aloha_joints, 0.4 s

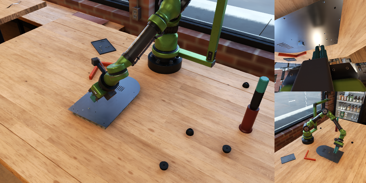R joints -40 47 -43 93 -25 65 -93, 449 -45 76, -3 -59 -81, 100 -6 0, 6. Camera 968 527 720, -63 -45 -63, -58 81 0
[-0.696, 0.816, -0.742, 1.631, -0.431, 1.127, -1.627, 0.06]

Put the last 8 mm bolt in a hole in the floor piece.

[-0.876, 1.063, -0.862, 1.535, -0.625, 1.239, -1.505, 0.00]
